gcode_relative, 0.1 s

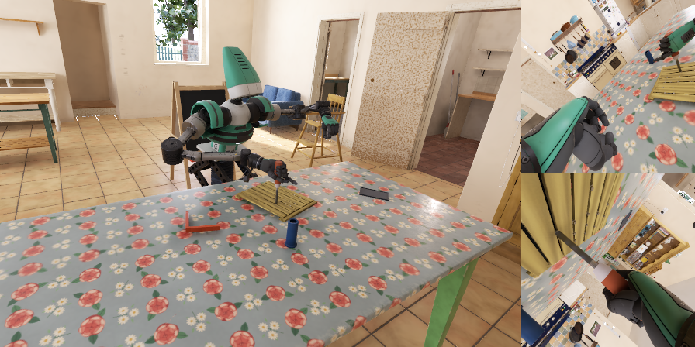R 626 -213 924, 94 -34 -8, 32 93 -18, 0, tips 33 78 95, 29 110 121, 5 34 71, -9 30 68, -22 28 66. L 550 241 1009, 22 -14 -96, -79 55 -26, 3, tips 18 -34 107, 18 -60 108, 6 -43 74, -10 -40 66, -21 -39 59. Base. Camera 1310 -1151 1424, -61 69 -38, 73 68 6

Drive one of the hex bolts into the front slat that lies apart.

T1 G91 G1 X0.5 Y1.1 Z-1.6
T2 G91 G1 X0.0 Y0.0 Z0.0 A0.0 B0.0 C0.0 S2.7
